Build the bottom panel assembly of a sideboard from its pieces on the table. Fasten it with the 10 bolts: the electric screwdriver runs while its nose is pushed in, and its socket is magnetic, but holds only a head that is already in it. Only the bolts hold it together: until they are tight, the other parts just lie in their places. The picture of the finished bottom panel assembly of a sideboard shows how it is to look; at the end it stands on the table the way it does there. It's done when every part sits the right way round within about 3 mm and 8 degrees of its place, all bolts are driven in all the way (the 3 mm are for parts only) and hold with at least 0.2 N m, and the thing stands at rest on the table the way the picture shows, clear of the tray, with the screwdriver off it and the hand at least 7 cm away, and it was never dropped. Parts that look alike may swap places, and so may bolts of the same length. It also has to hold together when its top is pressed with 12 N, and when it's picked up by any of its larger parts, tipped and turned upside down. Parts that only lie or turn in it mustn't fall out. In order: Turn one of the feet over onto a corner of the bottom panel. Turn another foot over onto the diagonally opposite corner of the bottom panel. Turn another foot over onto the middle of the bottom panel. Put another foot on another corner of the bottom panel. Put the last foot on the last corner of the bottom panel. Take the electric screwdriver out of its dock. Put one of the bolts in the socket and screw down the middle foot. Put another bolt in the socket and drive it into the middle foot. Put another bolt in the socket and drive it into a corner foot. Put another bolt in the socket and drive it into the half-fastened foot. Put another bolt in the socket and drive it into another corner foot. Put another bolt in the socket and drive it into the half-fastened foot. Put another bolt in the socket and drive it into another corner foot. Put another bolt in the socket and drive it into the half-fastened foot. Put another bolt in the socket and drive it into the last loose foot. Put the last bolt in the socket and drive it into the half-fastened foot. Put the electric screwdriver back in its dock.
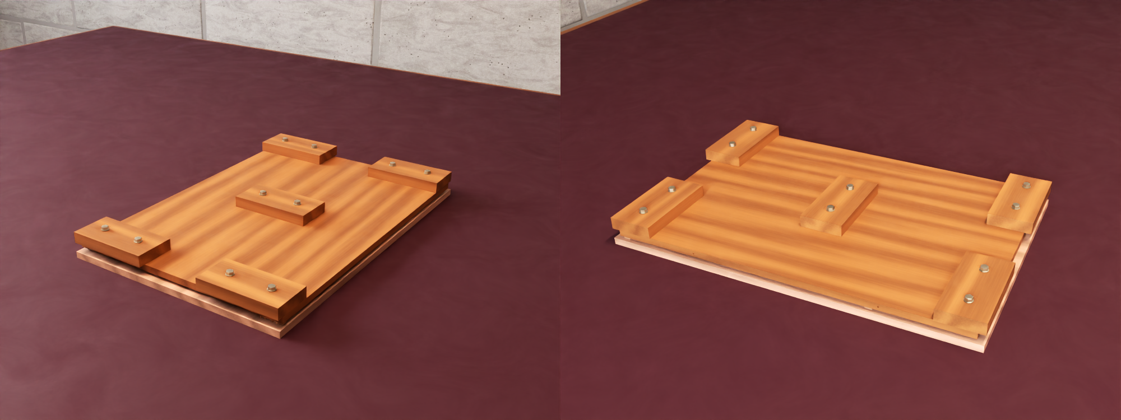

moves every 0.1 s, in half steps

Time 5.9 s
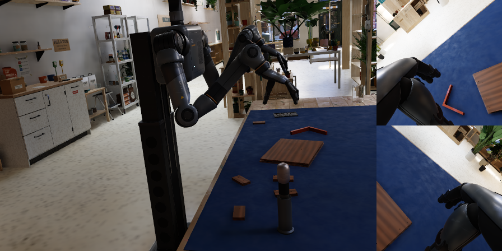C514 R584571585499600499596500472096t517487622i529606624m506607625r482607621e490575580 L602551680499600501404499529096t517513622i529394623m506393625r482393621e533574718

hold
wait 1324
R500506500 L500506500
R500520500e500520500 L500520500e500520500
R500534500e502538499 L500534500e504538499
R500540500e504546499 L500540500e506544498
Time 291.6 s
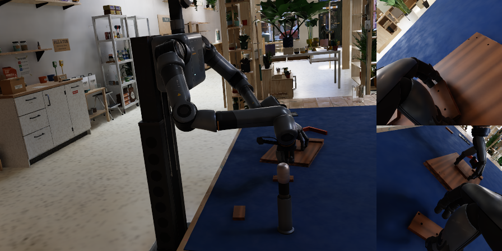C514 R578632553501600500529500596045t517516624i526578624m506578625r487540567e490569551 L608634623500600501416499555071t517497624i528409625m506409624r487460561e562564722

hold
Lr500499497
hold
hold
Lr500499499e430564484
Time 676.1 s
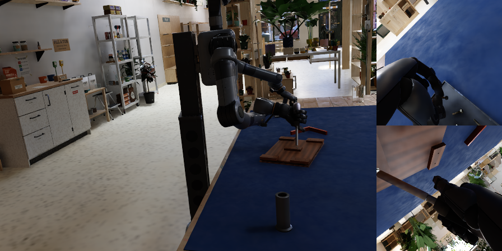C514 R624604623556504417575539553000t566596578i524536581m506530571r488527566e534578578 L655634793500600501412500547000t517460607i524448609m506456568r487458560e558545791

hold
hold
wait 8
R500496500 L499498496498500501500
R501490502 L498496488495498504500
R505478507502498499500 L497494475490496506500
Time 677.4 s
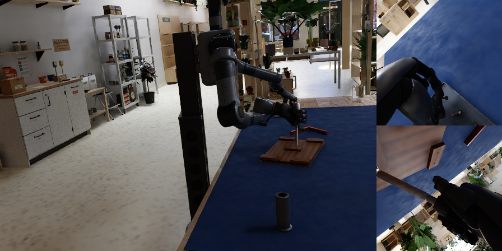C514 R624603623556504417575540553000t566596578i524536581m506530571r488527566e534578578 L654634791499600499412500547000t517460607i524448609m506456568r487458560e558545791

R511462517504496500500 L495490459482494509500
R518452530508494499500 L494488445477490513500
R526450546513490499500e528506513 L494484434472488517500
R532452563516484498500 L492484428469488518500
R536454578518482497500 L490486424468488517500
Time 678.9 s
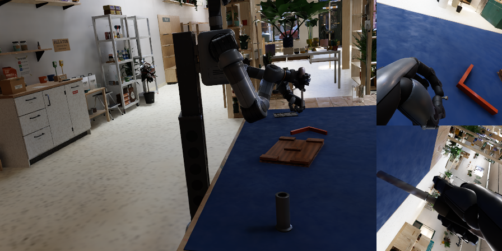C514 R651573677585528455546506589000t566596578i524536581m506530571r488527566e562582603 L646621732464559428407477528000t517460607i524449609m506456568r487458560e560551788

R510508522506494500500 L486488418473494525500
R501514508 L487488415474496527500
R498516501 L487486411475498529500
R497512499501498502500 L488486408477498528500
R498508501 L488486406477498528500e522522474
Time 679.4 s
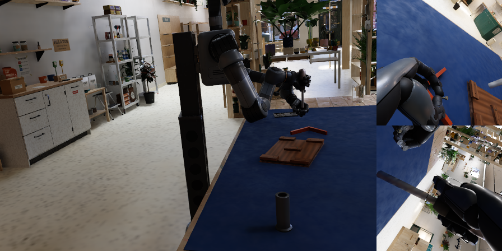C514 R652576680586529458543504590000t566596578i524536581m506530571r488527566e562582604 L643617708455529416414461532000t517460607i524449609m506456568r487458560e564558782

L486484407477500528500
L485484416478500528500
L485486427480500525500
L489486444484500519500
L493492460490502512500
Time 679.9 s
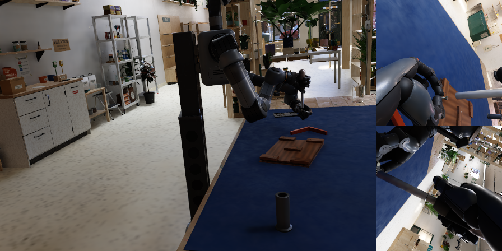C514 R652577680586529458543504590000t566596578i524536581m506530571r488527566e562582604 L640612687451501413424449541000t517460607i524449609m506456568r487458560e569564775

L496496478496502506500
L499498492499500503500
hold
hold
R499500498
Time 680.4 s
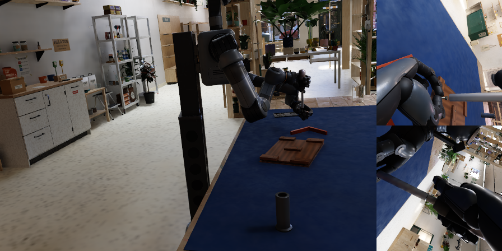C514 R652577680586529458543504590000t566596578i524536581m506530571r488527566e562582604 L639612684451498413426448543000t517460607i524449609m506456568r487458560e569565773

hold
hold
hold
Lt502498500
hold
hold
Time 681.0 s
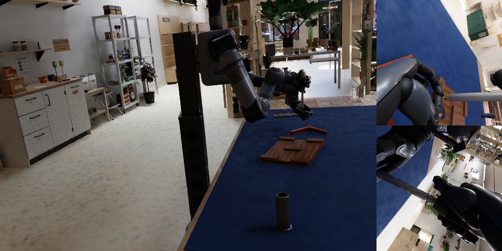C514 R652577680586529458543504590000t566596578i524536581m506530571r488527566e562582603 L639612684451498413426448543000t517460607i524448609m506456568r487458560e569565773

hold
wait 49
R497498499502502499500
R495500498501502497500
R493502494502504495500
R492502490504508494500
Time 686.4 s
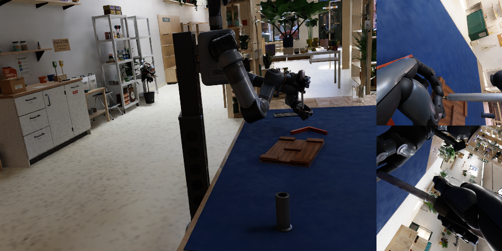C514 R651577679586527456545501589000t566596578i524536581m506530571r488527566e561583603 L639612684451498413426448543000t517460607i524448609m506456568r487458560e569565773

R492502490502508495500m500502492
R494504496501504497500
R497504497
R497502499i500499493
R498500501502502499500
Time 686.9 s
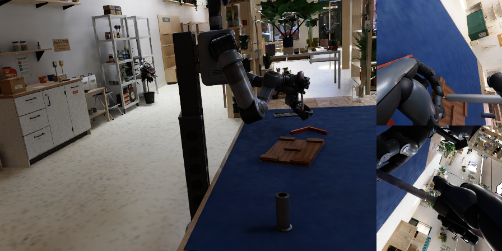C514 R650578678585526454548499588000t566596578i524536581m506530571r488527566e559583603 L639612684451498413426448543000t517460607i524448609m506456568r487458560e569565773

R498500501502504499500
R497502497501510502500
R494502496501514502500
R496502495500514500500
R497500497500508500500 Lt501498499
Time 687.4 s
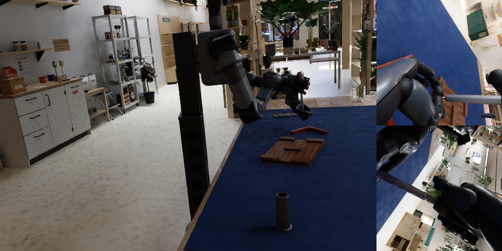C514 R649578677580526446556499583000t566596578i524536581m506530571r488527566e558584607 L639612685451498413426448543000t517459607i524448609m506456568r487458560e569565773

R499500498500498500500
R504500499500488500500
R505500502500482500500
R505500507498478501500
R505498509498478501500
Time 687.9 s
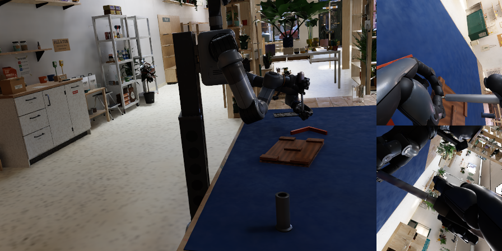C514 R650579678587526458544500590000t566596578i524536581m506530571r488527566e559583602 L639612684451498413426448543000t517460607i524449609m506456568r487458560e569565773

R504496509500484500500m500502492
hold
R498498501500502500500 L498500501
R497498497500508500500 Li500503498
R496498495502512499500
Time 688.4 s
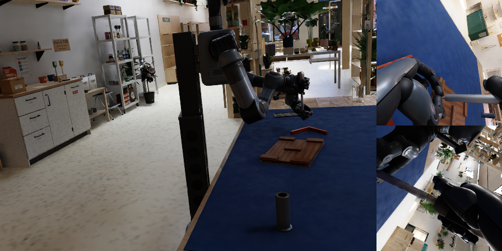C514 R650578679587525459543500590000t566596578i524536581m506530571r488527566e559583600 L639612684451498413426448543000t517460607i524449608m506456568r487458560e569564773

R496498495503510501500i500499493
R499498496501508502500
R499498498500506500500
R500496500
hold
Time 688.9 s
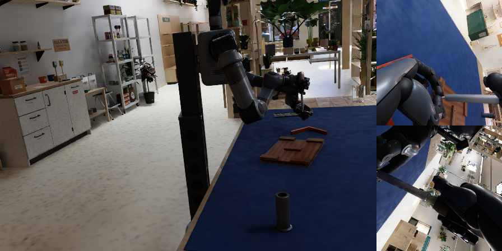C514 R650578678585526454548499588000t566596578i524536581m506530571r488527566e558583603 L639612684451498413426448543000t517460607i524449608m506456568r487458560e569564773

R500494500
hold
hold
hold
hold
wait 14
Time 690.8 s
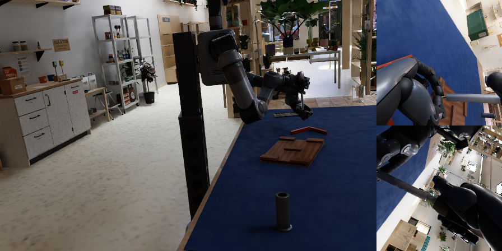C514 R650578678585525454548499588000t567596578i524536581m506530571r488527566e559583603 L639612684451498413426448543000t517460607i524449608m506456568r487458560e569564773

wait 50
Li500502499
hold
hold
hold
hold
hold
hold
hold
hold
hold
hold
hold
hold
hold
hold
hold
hold
hold
hold
hold
hold
hold
hold
hold
hold
hold
Lt500497498
hold
hold
hold
hold
hold
hold
hold
hold
hold
hold
hold
hold
hold
hold
hold
hold
hold
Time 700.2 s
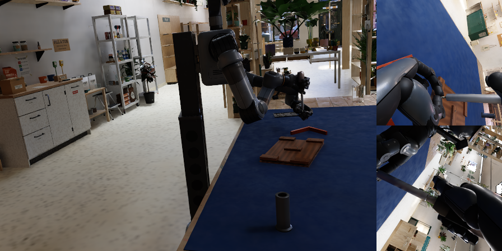C514 R650578678585525454548499588000t566596578i524536581m506530571r488527566e559583603 L639612684451498413426448543000t517460607i524449608m506456568r487458560e569564773

hold
hold
hold
hold
hold
hold
hold
hold
hold
hold
hold
hold
hold
hold
hold
hold
hold
hold
hold
hold
hold
Lt501497498
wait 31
Lt502497498
hold
hold
hold
hold
hold
hold
hold
hold
hold
hold
hold
hold
hold
hold
hold
hold
hold
hold
hold
hold
hold
Lt501498499i500501500
Lt500499500i500501500
Lt500501500i500499500
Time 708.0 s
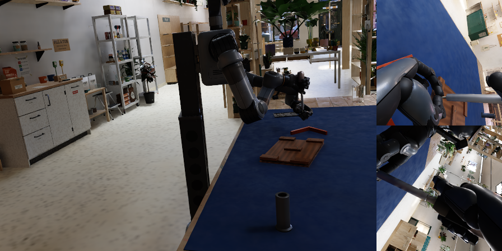C514 R650578678585526454548499588000t566596578i524536581m506530571r488527566e559583603 L639612684451498413426448543000t517460607i524448609m506456568r487458560e569565773

Lt500502500i500498500
Lt500503500i500497500
Lt500504500i500497500
Lt500507500i501492500m500500502r500501502
Lm500500504r500501504
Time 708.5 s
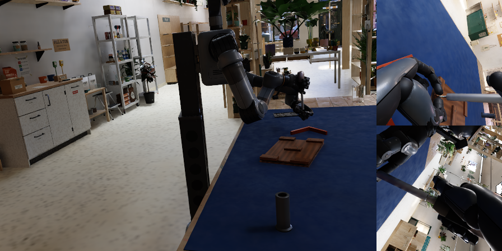C514 R650578678585525454548499588000t566596578i524536581m506530571r488527566e559583603 L639612684451498413426448543000t517466607i525442609m506456569r487459561e569565773

Lm500500505r500501505
Lm500500505r500500504
Lr500500503
hold
Lm500500501
hold
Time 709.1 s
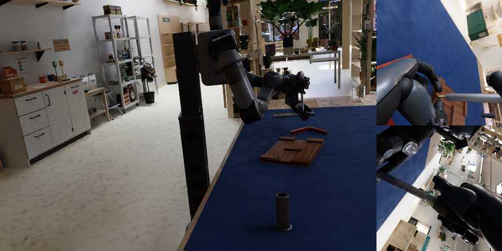C514 R650578678585525454548499588000t566596578i524536581m506530571r488527566e559583603 L639612684451498413426448543005t517469607i525439609m506456575r487460567e569565773

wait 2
R500496500
R498494501
R497490499 L501500502
R497482497501500502500 L502502506
R493478492501502502500 L504502516502500499500t500496500i499504500
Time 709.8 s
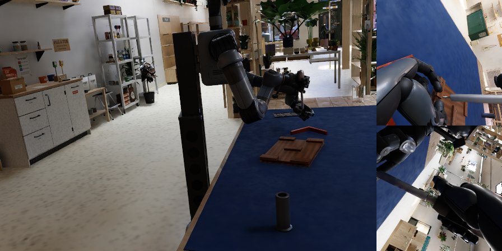C514 R650576678585526454548499588000t566596578i524536581m506530571r488527566e559583603 L640612685451498413426448543005t517469607i525439609m506456575r487460567e569565773

R488480485501506502500 L509502535507500495500
R480488471501512502500 L514504554512500491500t500496500i499505500
R468496456501518502500e476504488 L512504570517502489500t501500500i500501499
R460508440501524502500 L511502579523502487500t501493497i499507496m500500498r500500498
R457518427499528503500 L512504581528502483500t502487493i499512492m500500497r500500497e496454540
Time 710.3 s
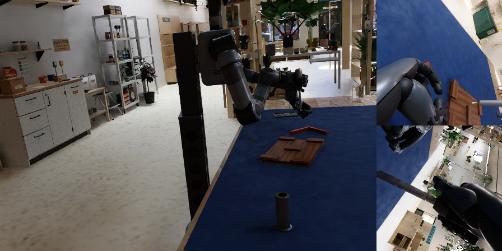C514 R643574668578527444558499581000t566596578i524536581m506530571r488527566e553584601 L643613700451513414422449536000t518464607i525444607m506456574r487460566e568559779

R453526417499532503500 L509506580531502480500t502484492i499514492
R451526416499534503500 L508508583533502479500t499504503i500496504m500500502r500500502
R447524417501534502500 L504508582533504479500
R443530417501534502500 L502510583531504480500i500495503
R443534417500534504500 L503510580531502480500t500502501
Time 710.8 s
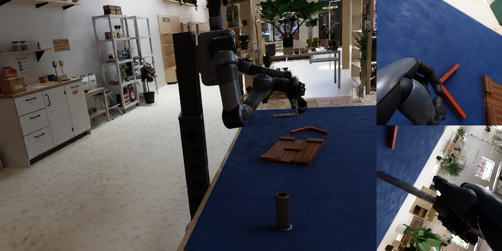C514 R629581645559528424579501561000t566596578i524536581m506530571r488527566e538585594 L644617723455546424414455524000t517463607i525445609m506456575r487460567e565547788

R442532415500534504500e444488472 L502512583533502479500
R444528414501534502500 L505510586533502479500
R447528417501532502500 L505512586531502480500
R451530422499532503500 L505510586531502480500
R455532432499528503500 L504510588531502480500e487460516
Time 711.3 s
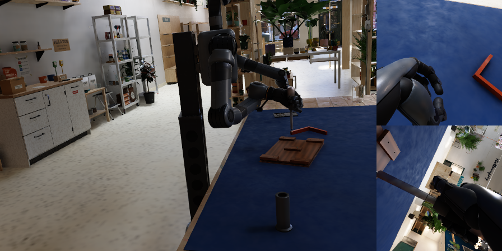C514 R615589622534529410593503536000t566596578i524536581m506530571r488527566e524581587 L645621746465574443407466514000t517463608i525444609m506456575r487459567e560537794

R462536446501524502500 L505510586533504479500
R473540463501518502500 L504512582533502481500
R481540479501510502500 L502514578533502479500
R489532494501504502500 L500518579531502480500
R494524500 L501520581531502480500
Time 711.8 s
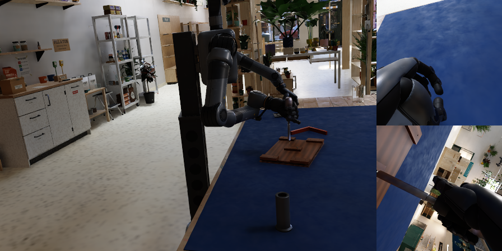C514 R608599613521529407597504524000t566596578i524536581m506530571r488527566e517579585 L646625769480593469402481508000t517463608i525444609m506456575r487459567e556529796

R499514503 L504518582533502479500
R501506502 L504516578531502480500
R500502500 L499516571528502483500
L498518561524502484500
L500524545517500489500
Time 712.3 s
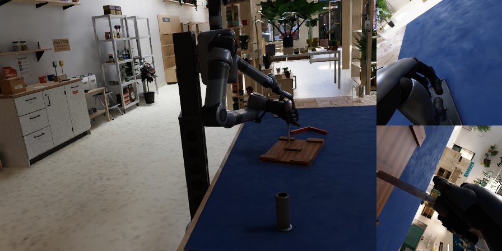C514 R607601613521529407597504523000t566596578i524536581m506530571r488527566e517579586 L647630790495600495400496507000t517463608i525444609m506456575r487459567e551530797

L503526529512500491500
L503520514507500495500
L500512504
L500504500
L500502500
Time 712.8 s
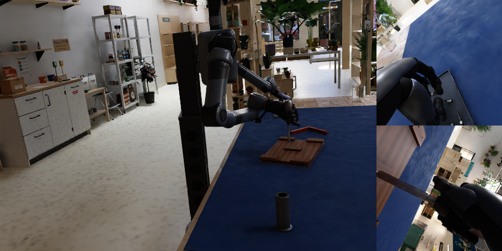C514 R607601613521529407597504523000t566596578i524536581m506530571r488527566e517579585 L647634794499600501400499507000t517463608i525444609m506456575r487459567e549536796

hold
hold
hold
hold
hold
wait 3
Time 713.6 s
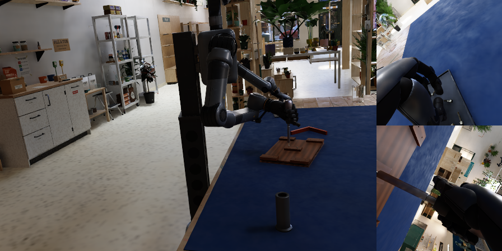C514 R607601613521529407597504523000t566596578i524536581m506530571r488527566e517579585 L647634794499600501400499507000t517463608i525444609m506456575r487459567e550536796

hold
hold
hold
hold
hold
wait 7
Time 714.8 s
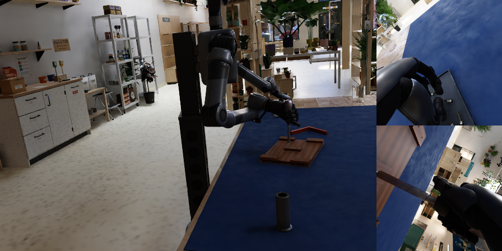C514 R607601613521529407597504523000t566596578i524536581m506530571r488527566e517579585 L647634794499600501400499507000t517463608i525444609m506456575r487459567e550536796

hold
hold
hold
hold
hold
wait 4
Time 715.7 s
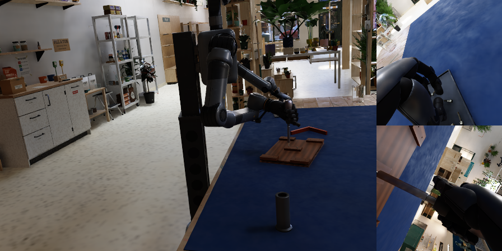C514 R607601613521529407597504523000t566596578i524535581m506530571r488527566e517579585 L647634794499600501400499507000t517463608i525444609m506456575r487459567e550536796

hold
hold
hold
hold
hold
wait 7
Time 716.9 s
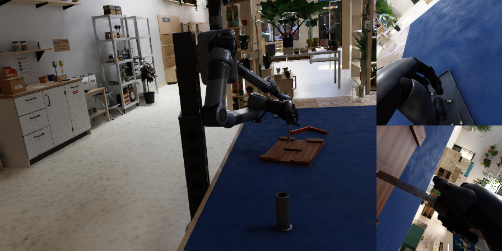C514 R607601613521529407597504523000t566596578i524535581m506530571r488527566e517579585 L647634794499600501400499507000t517463608i525444609m506456575r487459567e550536796

hold
hold
hold
hold
hold
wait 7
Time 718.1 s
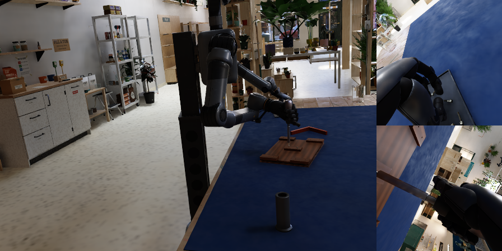C514 R607601613521529407597504523000t566596578i524535581m506530571r488527566e517579585 L647634794499600501400499507000t517463608i525444609m506456575r487459567e550536796

hold
hold
hold
hold
hold
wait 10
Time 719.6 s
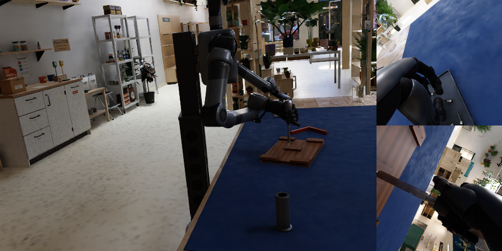C514 R607601613521529407597504523000t566596578i524535581m506530571r488527566e517579585 L647634794499600501400499507000t517463608i525444609m506456575r487459567e550536796

hold
hold
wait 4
R500500500
R500502500
R500502500
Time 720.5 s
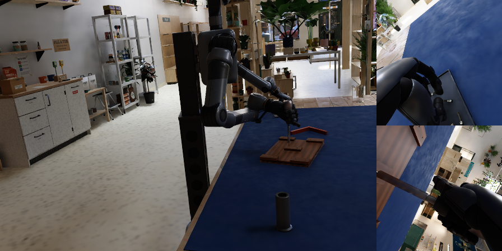C514 R607602613521529407597504523000t566596578i524535581m506530571r488527566e517579585 L647634794499600501400499507000t517463608i525444609m506456575r487459567e550536796

R499502498
R499502498
hold
R498500501
hold
hold
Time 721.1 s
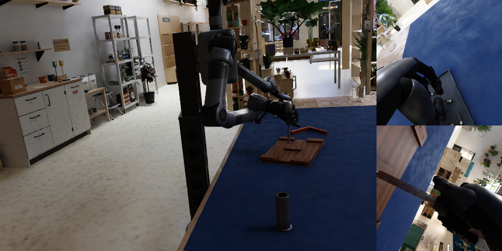C514 R607602613521529407597504523000t566596578i524535581m506530571r488527566e517579585 L647634794499600501400499507000t517463608i525444609m506456575r487459567e550536796

R500500500
R500502500
hold
R500502500
R500506500
